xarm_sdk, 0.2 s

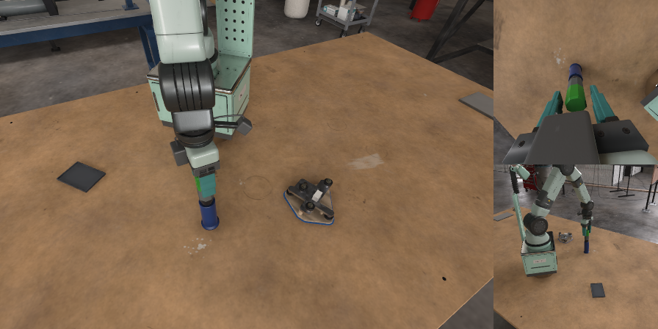R 359 150 182, 0 0 -100, -75 -67 0, 54. Camera 656 319 605, -65 -16 -75, -27 96 3
arm.set_servo_cartesian([358.8, 149.5, 182.2, -179.9, -0.1, -48.3])
arm.set_gripper_position(490)

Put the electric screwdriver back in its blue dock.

arm.set_servo_cartesian([359.4, 150.4, 215.2, -180.0, -0.2, -48.2])
